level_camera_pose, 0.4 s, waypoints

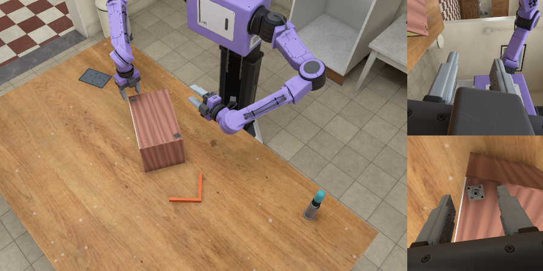R -314 1144 1051, 0 100 -1, 78 0 62, 56. L -43 1035 952, -69 5 72, 16 -96 21, 44. Base. Camera 2122, 0 81 59, 100 0 0
R421786513500600499578500562056 L489759488431505572516404521044 B500500500

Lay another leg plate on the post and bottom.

R421780513 L492759486433527569500407537044
